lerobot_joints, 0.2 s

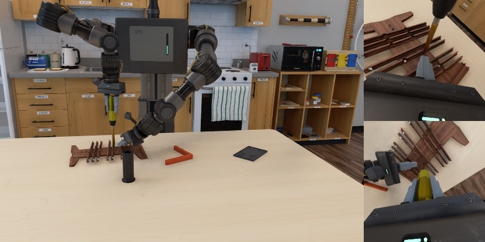R joints 102 19 -114 128 -68 -3 34, 395 -141 187, 0 0 -100, -30 -96 0, 29. L joints 74 3 -129 73 -6 33 -126, 420 -103 39, -41 -71 -57, -86 51 0, 0. Torso joints 772. Base. Camera 1677 187 503, -96 -2 -27, -3 100 2
{"right_j1.pos": 102.4, "right_j2.pos": 18.6, "right_j3.pos": -113.7, "right_j4.pos": 128.0, "right_j5.pos": -67.5, "right_j6.pos": -2.5, "right_j7.pos": 33.6, "right_grip.pos": 26, "left_j1.pos": 73.9, "left_j2.pos": 3.1, "left_j3.pos": -128.7, "left_j4.pos": 72.9, "left_j5.pos": -5.8, "left_j6.pos": 33.1, "left_j7.pos": -125.6, "left_grip.pos": 0, "t1.pos": 772.3, "forward.pos": 0.0, "left.pos": 0.0, "turn_left.pos": 0.0}

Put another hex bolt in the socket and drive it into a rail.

{"right_j1.pos": 102.4, "right_j2.pos": 18.4, "right_j3.pos": -113.6, "right_j4.pos": 128.1, "right_j5.pos": -67.6, "right_j6.pos": -2.6, "right_j7.pos": 34.0, "right_grip.pos": 0, "left_j1.pos": 73.9, "left_j2.pos": 3.1, "left_j3.pos": -128.7, "left_j4.pos": 72.9, "left_j5.pos": -5.8, "left_j6.pos": 33.1, "left_j7.pos": -125.6, "left_grip.pos": 0, "t1.pos": 772.4, "forward.pos": -0.2, "left.pos": 0.0, "turn_left.pos": 0.0}
